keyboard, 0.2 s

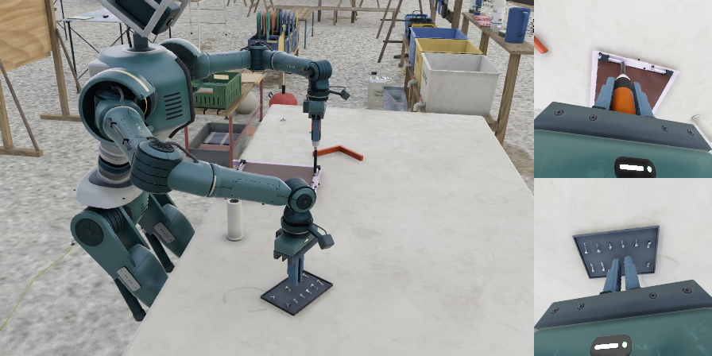R 69 696 1007, 0 100 0, -56 0 -83, 8. L 163 573 1620, 0 100 0, -17 0 -98, 30. Base. Camera 738, 0 41 91, 100 -1 0

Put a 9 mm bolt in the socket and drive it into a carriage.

L> x30
